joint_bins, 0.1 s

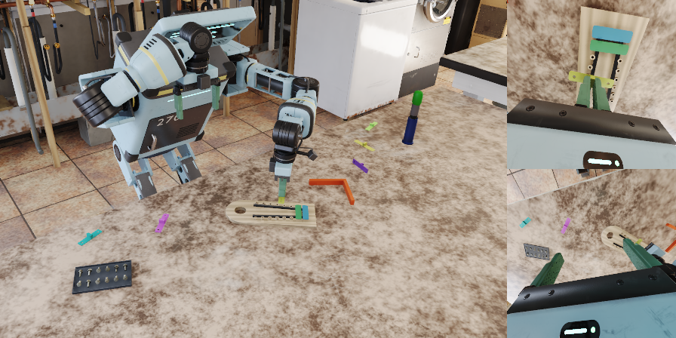R joints 143 28 -68 102 -63 115 -96, 417 -116 345, 0 -1 -100, 0 100 -1, 110. L joints 121 18 -90 77 89 -90 102, 586 79 75, -1 0 -100, 68 -73 0, 7. Torso joints 321. Base. Camera 1482 -771 915, -66 54 -53, 62 79 3

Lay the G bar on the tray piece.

128 128 128 128 128 128 128 255 126 123 128 120 126 129 129 0 128 128 128 128
